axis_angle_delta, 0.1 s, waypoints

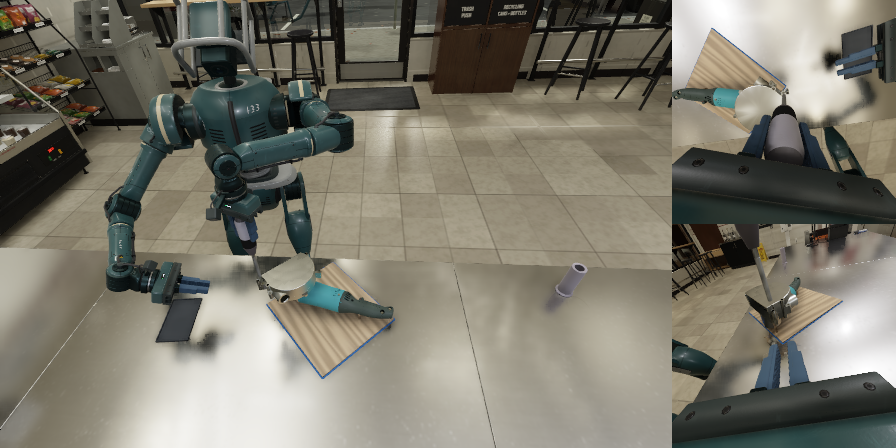R 510 -129 907, 3 92 -39, 100 -3 2, 12. L 496 25 1071, 0 -1 -100, -58 -82 0, 38. Base. Camera 1115 198 1618, -74 7 -67, 14 99 -6

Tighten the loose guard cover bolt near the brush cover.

right position: 0.0 0.0 -0.1; rotation: -0.30 0.82 -0.49 0.9
left position: 0.0 0.0 1.0; gripper: 0.0
base: 0.0 0.0 0.0
